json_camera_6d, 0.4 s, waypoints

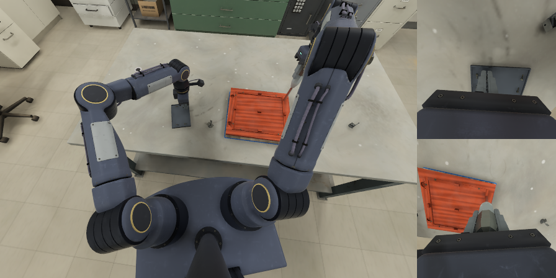R 395 -276 682, 0 45 89, 99 -12 7, 34. L -119 -170 828, 0 45 89, 10 89 -45, 2. Base. Camera 689, 0 -45 -89
{"right": {"position": [0.395, -0.276, 0.682], "rotation": [-0.141, -0.884, 0.446, 0.990, -0.125, 0.066], "gripper": 0.034}, "left": {"position": [-0.119, -0.170, 0.828], "rotation": [0.995, -0.089, 0.048, 0.101, 0.887, -0.451], "gripper": 0.002}, "base": [0.000, 0.000, 0.000]}

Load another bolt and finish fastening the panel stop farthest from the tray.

{"right": {"position": [0.394, -0.274, 0.687], "rotation": [-0.141, -0.884, 0.446, 0.990, -0.125, 0.066], "gripper": 0.001}, "left": {"position": [-0.105, -0.185, 0.800], "rotation": [0.911, -0.406, 0.066, 0.391, 0.803, -0.450], "gripper": 0.000}, "base": [0.000, 0.000, 0.000]}
